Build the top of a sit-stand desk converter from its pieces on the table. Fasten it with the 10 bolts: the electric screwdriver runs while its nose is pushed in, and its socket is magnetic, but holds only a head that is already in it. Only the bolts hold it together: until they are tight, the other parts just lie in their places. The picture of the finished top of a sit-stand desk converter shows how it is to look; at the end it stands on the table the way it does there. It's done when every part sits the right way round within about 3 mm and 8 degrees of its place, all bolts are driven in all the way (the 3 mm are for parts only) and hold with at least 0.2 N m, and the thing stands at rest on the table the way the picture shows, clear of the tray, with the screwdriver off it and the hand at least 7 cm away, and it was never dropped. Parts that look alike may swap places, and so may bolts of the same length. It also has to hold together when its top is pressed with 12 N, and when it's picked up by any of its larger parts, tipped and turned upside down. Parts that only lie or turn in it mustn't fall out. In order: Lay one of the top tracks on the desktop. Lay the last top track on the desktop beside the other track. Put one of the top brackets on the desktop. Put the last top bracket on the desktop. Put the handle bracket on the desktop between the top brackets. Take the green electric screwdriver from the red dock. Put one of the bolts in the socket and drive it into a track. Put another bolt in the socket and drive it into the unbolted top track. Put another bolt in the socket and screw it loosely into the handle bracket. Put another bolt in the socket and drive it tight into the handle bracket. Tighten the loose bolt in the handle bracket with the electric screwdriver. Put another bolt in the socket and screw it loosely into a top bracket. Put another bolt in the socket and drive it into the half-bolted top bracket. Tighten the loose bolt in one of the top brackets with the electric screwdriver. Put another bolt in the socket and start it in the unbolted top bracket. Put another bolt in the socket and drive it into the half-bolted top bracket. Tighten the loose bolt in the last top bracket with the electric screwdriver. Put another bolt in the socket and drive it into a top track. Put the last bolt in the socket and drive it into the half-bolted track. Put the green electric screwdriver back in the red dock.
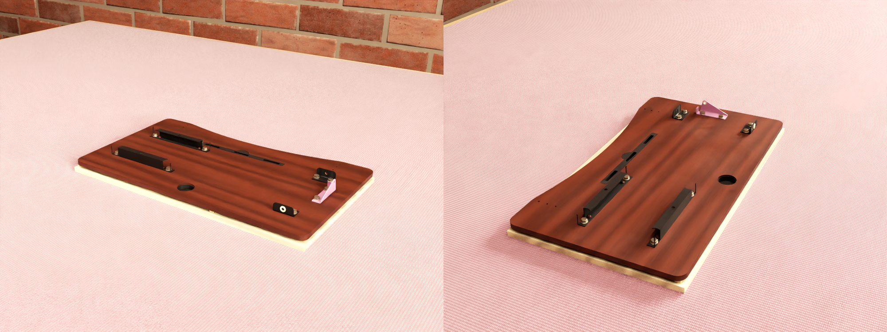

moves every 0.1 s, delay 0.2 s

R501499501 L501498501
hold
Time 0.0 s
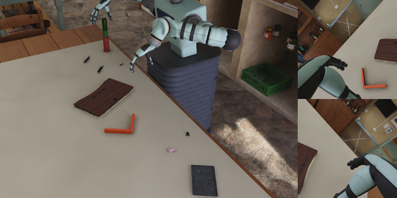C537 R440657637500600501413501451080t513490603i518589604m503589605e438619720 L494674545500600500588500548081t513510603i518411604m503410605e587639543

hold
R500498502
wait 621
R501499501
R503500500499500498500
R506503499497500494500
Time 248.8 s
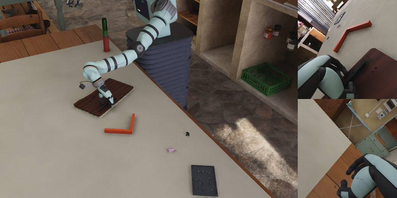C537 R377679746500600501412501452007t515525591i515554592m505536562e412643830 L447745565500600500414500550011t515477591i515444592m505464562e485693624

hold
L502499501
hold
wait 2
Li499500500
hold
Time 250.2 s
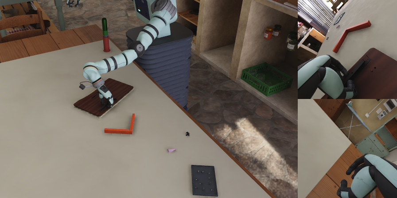C537 R377679746500600501412501452007t515525591i515554592m505536562e412643830 L447745565500600500414500551003t515473591i515450592m505464562e485692624

Lt500497500i500505500
L502500501t500499500i500502500
Lt500499499i500501499
L502501501i500501499m500500498
Lt500497498i500502499m500500497
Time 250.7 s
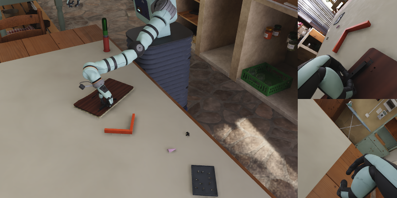C537 R377679746500600501412501452007t515525591i515554592m505536562e412643830 L447745565500600500414500551000t515471591i516455592m505464562e485692624

hold
L501499501m500500497
hold
Lm500500498
hold
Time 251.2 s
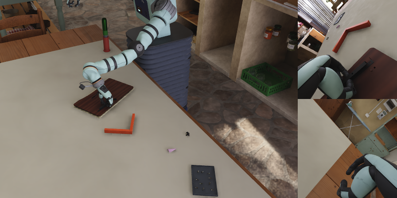C537 R377679746500600501412501452007t515525591i515554592m505536562e412643830 L447745565500600500414500551000t514471590i516455591m505464558e485692624

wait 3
L502498501
L502496501
hold
Lt501497499
hold
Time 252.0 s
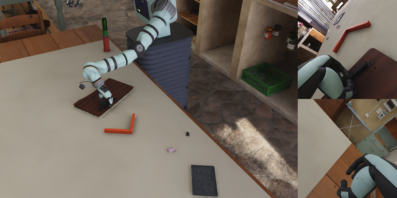C537 R377679746500600501412501452007t515525591i515554592m505536562e412643830 L447745565500600500414500551000t514471590i516455591m505464557e485692624

hold
hold
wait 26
L501497502
L499498503500499500500
L497498505500498499500
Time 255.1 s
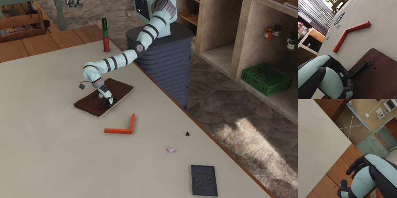C537 R377679746500600501412501452007t515525591i515554592m505536562e412643830 L447745565500600500414500551000t515471590i516455591m505464557e485692624

L497498506500497499500
L497498506499497500500
L497498505499497500500
L497498505500497500500
L498498504
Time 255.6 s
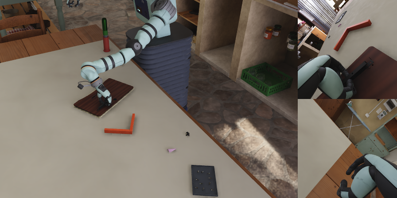C537 R377679746500600501412501452007t515525591i515554592m505536562e412643830 L444745566501600500412501548000t515471590i516455591m505464557e482690625

hold
hold
hold
hold
hold
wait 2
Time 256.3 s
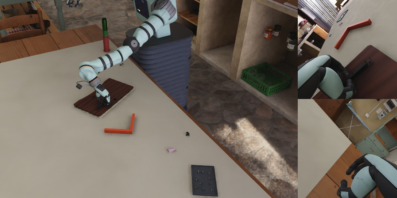C537 R377679746500600501412501452007t515525591i515554592m505536562e412643830 L443745567501600500411501545000t515471590i516455591m505464557e478687626

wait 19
L503498502499500500500
L503497502
L502498502500500499500
L501498502502500499500
L502497501503500499500
L503497501
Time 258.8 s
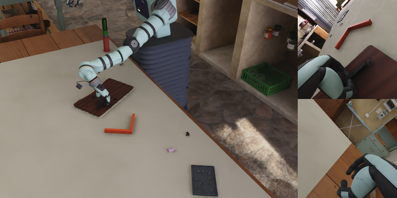C537 R377679746500600501412501452007t515525591i515554592m505536562e412643830 L443745567502600500411502545000t515471590i516455591m505464557e478687627

hold
hold
hold
hold
hold
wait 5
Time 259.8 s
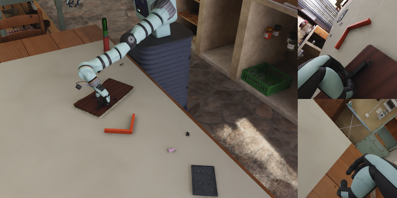C537 R377679746500600501412501452007t515525591i515554592m505536562e412643830 L443745567503600502411501545000t515471590i516455591m505464557e474682627

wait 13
L503498502499499501500
hold
L503498502499500501500
hold
L503498502
hold
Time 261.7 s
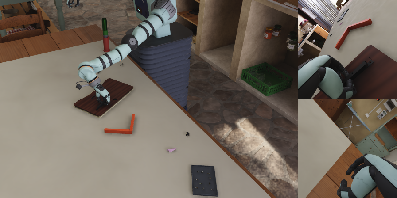C537 R377679746500600501412501452007t515525591i515554592m505536562e412643830 L443745567502600500410501545000t515471590i516455591m505464557e477685627

Li501503499
hold
hold
hold
hold
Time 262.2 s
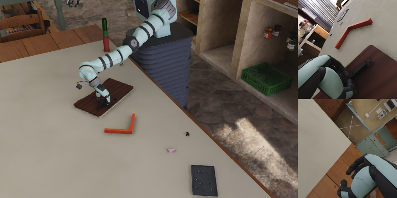C537 R377679746500600501412501452007t515525591i515554592m505536562e412643830 L443745567501600500411501545000t515471590i516455592m505464557e478686627

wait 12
Lt501497499
hold
hold
hold
hold
L502498502500499501500
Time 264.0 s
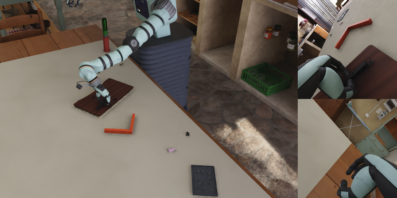C537 R377679746500600501412501452007t515525591i515554592m505536562e412643830 L443745567501600500411501545000t515471591i516455592m505464557e478686627

L501499502501499500500
L502498501502500499500e478471507
L503496501501500499500
L503496502
hold
hold
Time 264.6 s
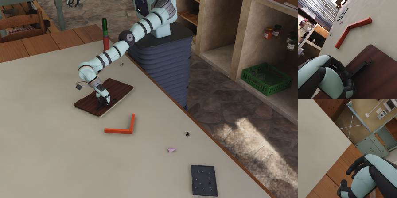C537 R377679746500600501412501452007t515525591i515554592m505536562e412643830 L443745567502600502410501544000t516471590i516456591m505464557e472679628

hold
hold
hold
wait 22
L502498502500501500500e504505499
L502498502500502501500e515520495
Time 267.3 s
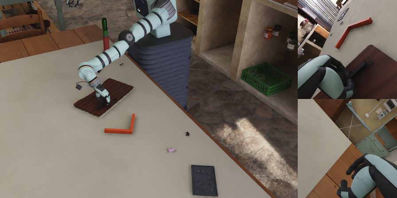C537 R377679746500600501412501452007t515525591i515554592m505536562e412643830 L443745567502600502410501544000t516471590i516456591m505464557e472679628

L503498502499502501500
hold
L503498502
hold
hold
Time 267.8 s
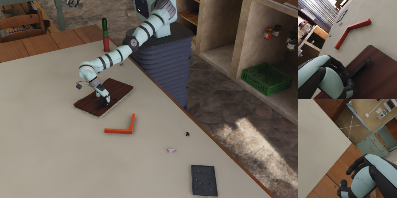C537 R377679746500600501412501452007t515525591i515554592m505536562e412643830 L443745567502600501411501546000t516471590i516456591m505464557e478686627

hold
hold
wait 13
Li500503498
hold
hold
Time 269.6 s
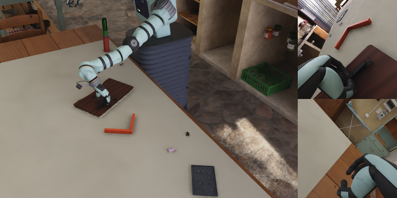C537 R377679746500600501412501452007t515525591i515554592m505536562e412643830 L443745567502600501411501546000t516471590i516456591m505464557e478686626

hold
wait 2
Lt500497499
L503498502500501501500
L502499502502502500500
L502498501503501498500e479472506
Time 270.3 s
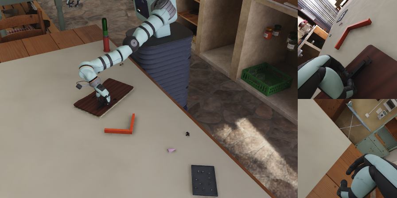C537 R377679746500600501412501452007t515525591i515554592m505536562e412643830 L443745567502600501411501546000t516471591i516456591m505464557e478686626

L503496501502500498500e477469507
L504496501t499497499i500502499
L503497501
hold
hold
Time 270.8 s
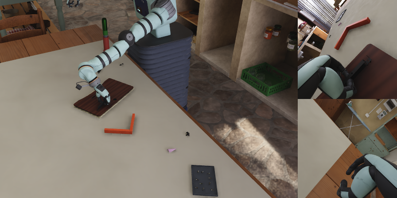C537 R377679746501600501412501452007t515525591i515554592m505536562e412643830 L443745567504600504412501547000t515471591i516456591m505464557e472678628

hold
hold
Lt500497499
hold
hold
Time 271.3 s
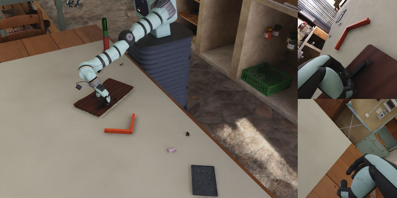C537 R377679746500600501412501452007t515525591i515554592m505536562e412643830 L443745567503600504412501547000t515470591i516456591m505464557e472678628

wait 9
Lt501497499
hold
hold
hold
hold
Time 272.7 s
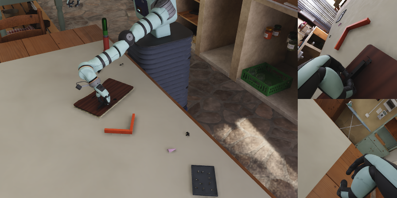C537 R377679746500600501412501452007t515525591i515554592m505536562e412643830 L443745567503600504412501547000t515470591i516456591m505464557e472678628

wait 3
L501499503500500502500e509513496
L500499503499501503500
L503499502t499497498
hold
hold
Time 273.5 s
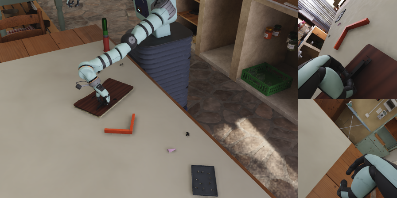C537 R377679746500600501412501452007t515525591i515554592m505536562e412643830 L443745567501600503412500548000t515470591i516456591m505464557e477684627

hold
hold
Lt500497499
hold
hold
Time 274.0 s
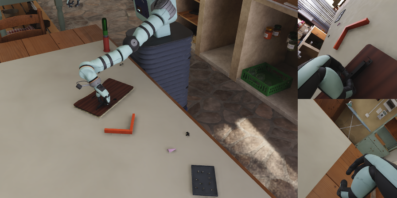C537 R377679746500600501412501452007t515525591i515554592m505536562e412643830 L443745567501600503412499548000t515470590i516456591m505464557e478685626

hold
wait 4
Lt501497499
hold
hold
Lt500498499
